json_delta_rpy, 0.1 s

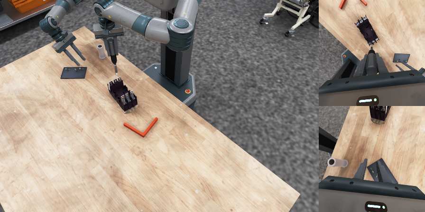R 611 -118 95, -22 41 -89, 97 14 -18, 36. L 535 147 281, -2 -7 -100, 85 -52 2, 29. Base. Camera 1005 968 1083, -41 -42 -81, -72 70 0

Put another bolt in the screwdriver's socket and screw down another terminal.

{"right": {"position": {"x": 7.1, "y": -10.2, "z": -3.9}, "rotation": {"roll": -5.0, "pitch": -2.0, "yaw": -1.6}}, "left": {"position": {"x": 0.2, "y": 2.3, "z": -3.4}, "grip": 0.00}}
